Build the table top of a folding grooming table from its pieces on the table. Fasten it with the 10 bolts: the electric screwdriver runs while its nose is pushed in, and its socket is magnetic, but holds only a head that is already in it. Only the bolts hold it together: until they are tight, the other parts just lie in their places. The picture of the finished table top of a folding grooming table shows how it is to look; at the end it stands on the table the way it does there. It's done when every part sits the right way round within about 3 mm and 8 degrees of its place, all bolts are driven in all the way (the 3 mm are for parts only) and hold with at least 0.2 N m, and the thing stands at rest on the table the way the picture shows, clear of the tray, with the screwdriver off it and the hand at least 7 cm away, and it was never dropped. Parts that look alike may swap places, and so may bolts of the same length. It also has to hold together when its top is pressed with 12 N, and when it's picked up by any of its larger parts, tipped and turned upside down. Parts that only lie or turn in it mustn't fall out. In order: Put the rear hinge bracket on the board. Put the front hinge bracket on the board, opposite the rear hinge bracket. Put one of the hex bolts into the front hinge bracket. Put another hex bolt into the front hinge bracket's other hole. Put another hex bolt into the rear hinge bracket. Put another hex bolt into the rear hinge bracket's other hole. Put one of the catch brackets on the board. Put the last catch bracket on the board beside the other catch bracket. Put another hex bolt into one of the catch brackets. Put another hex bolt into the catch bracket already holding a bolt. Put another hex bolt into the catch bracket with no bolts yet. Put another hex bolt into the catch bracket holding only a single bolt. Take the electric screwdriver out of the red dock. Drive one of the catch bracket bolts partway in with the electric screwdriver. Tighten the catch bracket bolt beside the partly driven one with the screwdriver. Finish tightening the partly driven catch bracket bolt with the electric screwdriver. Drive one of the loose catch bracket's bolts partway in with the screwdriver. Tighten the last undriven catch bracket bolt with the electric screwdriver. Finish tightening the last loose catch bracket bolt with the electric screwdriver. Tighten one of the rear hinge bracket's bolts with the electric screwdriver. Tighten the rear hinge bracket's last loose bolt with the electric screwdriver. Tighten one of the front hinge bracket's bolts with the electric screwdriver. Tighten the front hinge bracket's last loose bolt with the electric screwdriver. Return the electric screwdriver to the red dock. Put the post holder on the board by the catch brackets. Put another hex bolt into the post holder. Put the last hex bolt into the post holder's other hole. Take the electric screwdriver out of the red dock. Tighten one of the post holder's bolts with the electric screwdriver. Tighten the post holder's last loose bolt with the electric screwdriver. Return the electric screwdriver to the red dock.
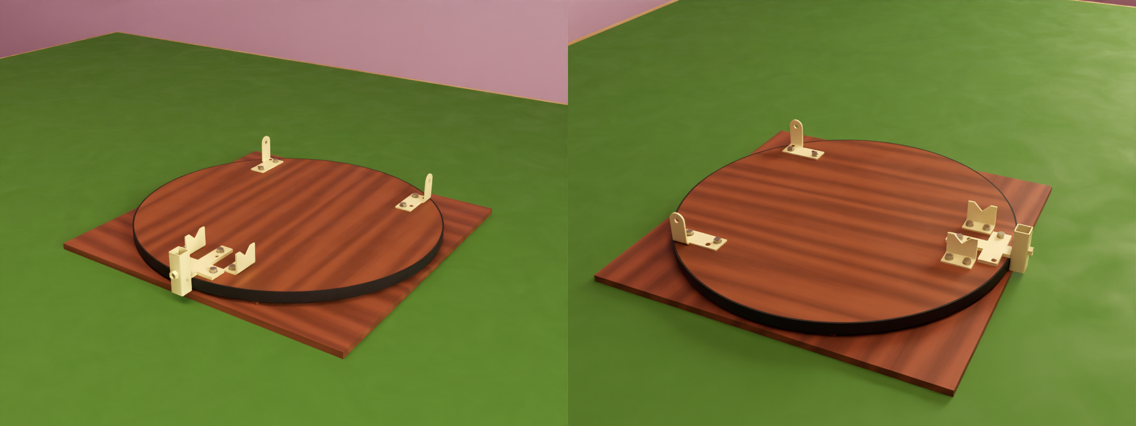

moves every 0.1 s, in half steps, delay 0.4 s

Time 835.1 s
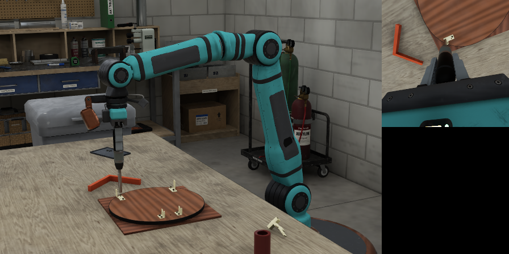C514 R440620674499600500525500403031

R502502500
R502504500
R502506500
R502508502
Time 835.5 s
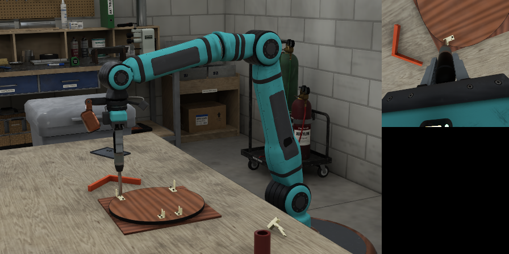C514 R440622674499600499525500403031

R502508500
R502508500
hold
hold
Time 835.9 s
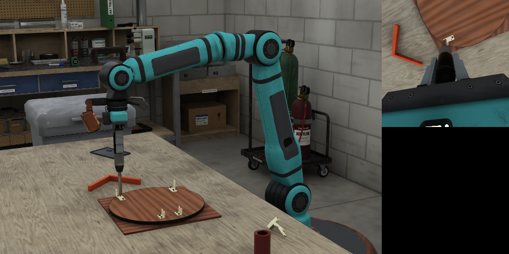C514 R440622674499600500525500403031

R502506502
hold
hold
R502504500
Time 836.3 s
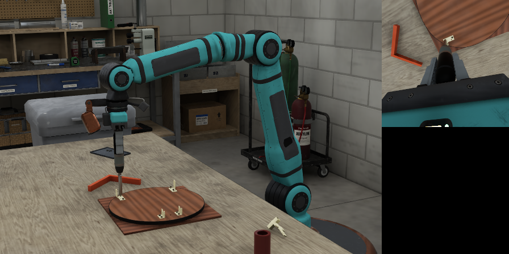C514 R440623674499600499525500403031

R502506500
hold
R502506502
hold
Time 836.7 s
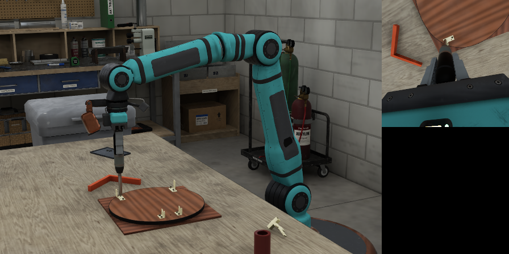C514 R440623674499600499525500403031

hold
hold
R504506503
hold
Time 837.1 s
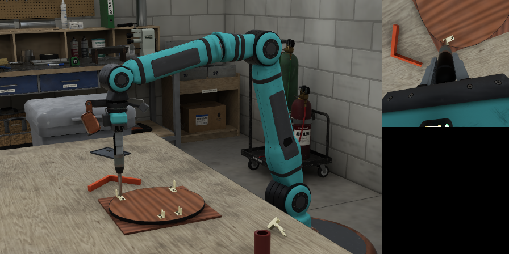C514 R440623674499600500525500403031

hold
hold
hold
hold
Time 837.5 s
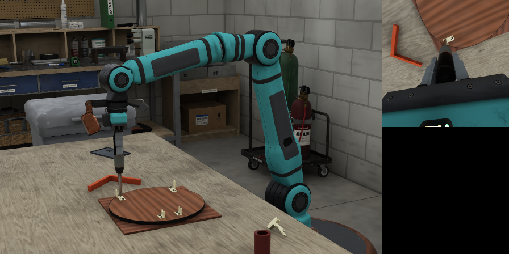C514 R440623674499600499525500403031

hold
R502506502
hold
hold
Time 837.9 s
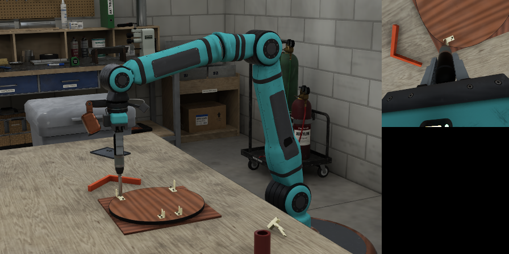C514 R440623674499600499525499403031

R502504500
hold
hold
R502506502
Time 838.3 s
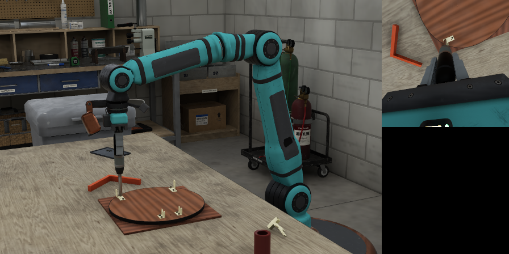C514 R440624674499600499525499403031

hold
hold
hold
hold
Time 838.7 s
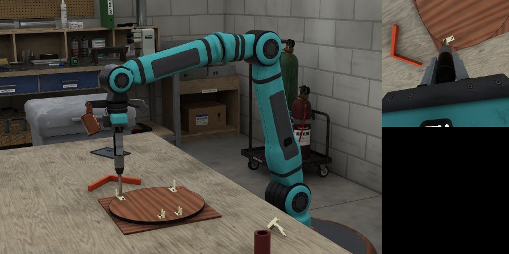C514 R440624674499600499525500403031

hold
hold
hold
hold
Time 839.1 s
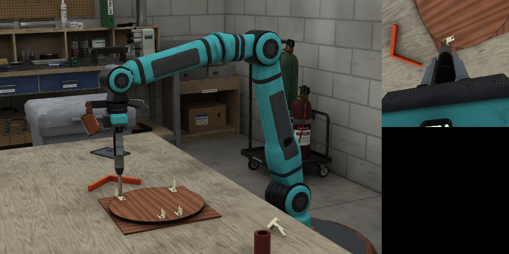C514 R440624674499600499526500403031

hold
hold
hold
hold
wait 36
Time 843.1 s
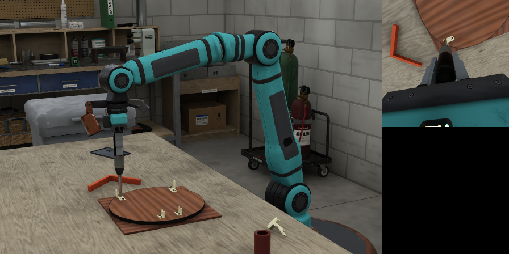C514 R440624674499600499525500403031

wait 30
R502502500
R502488500
R502470500
R506454501
R513442505
R536456515
R562476529
R588488540
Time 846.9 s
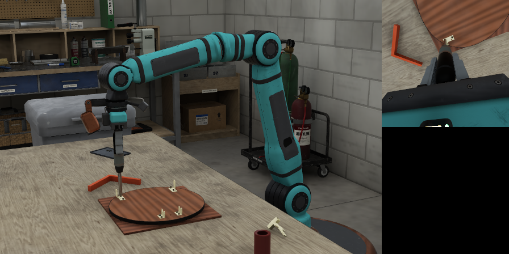C514 R440622674499600500525500403031

R605490548
R610494551
R610496551
R597496544
